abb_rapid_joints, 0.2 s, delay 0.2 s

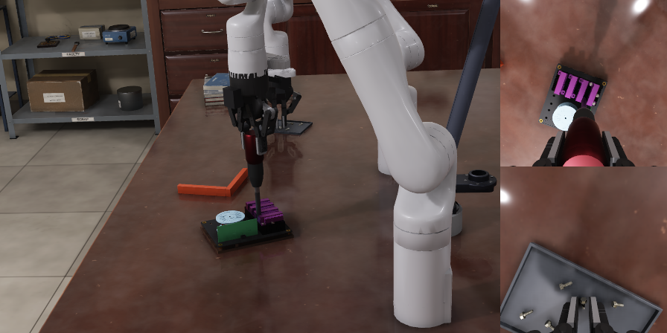R joints -40 41 10 107 -13 33 157, 366 -651 788, 0 0 -100, 99 16 0, 11. L joints 20 26 -36 98 16 61 -105, 362 24 971, -1 -2 -100, -71 70 -1, 38. Camera 175 1571 1524, 12 -92 -36, -99 -10 -7
T_ROB_R: MoveAbsJ [-39.6,41.3,10.2,106.8,-12.6,33.0,157.1], vmax, fine, tool0;
T_ROB_R: g_MoveTo 11.0;
T_ROB_L: MoveAbsJ [19.7,25.9,-35.5,97.6,15.8,61.1,-105.0], vmax, fine, tool0;
T_ROB_L: g_MoveTo 37.5;

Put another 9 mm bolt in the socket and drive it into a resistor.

T_ROB_R: MoveAbsJ [-39.6,41.4,10.2,106.8,-12.6,33.0,157.0], vmax, fine, tool0;
T_ROB_L: MoveAbsJ [20.0,26.7,-35.1,98.3,16.2,59.8,-105.3], vmax, fine, tool0;
T_ROB_L: g_MoveTo 27.8;
